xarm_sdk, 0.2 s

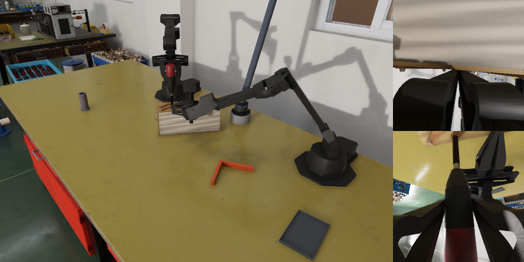R 340 -108 261, 46 60 -65, -79 61 1, 36. L 271 -75 135, -58 -75 -31, 79 -61 -1, 0. Camera 1002 781 664, -58 -64 -50, -74 67 1
right.set_servo_cartesian([340.2, -108.0, 260.7, 179.4, 49.4, -128.0])
right.set_gripper_position(460)
left.set_servo_cartesian([270.5, -75.2, 134.6, -178.6, 71.7, 53.5])
left.set_gripper_position(0)

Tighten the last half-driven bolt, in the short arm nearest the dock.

right.set_servo_cartesian([340.7, -107.5, 267.7, 179.5, 49.7, -127.9])
right.set_gripper_position(328)
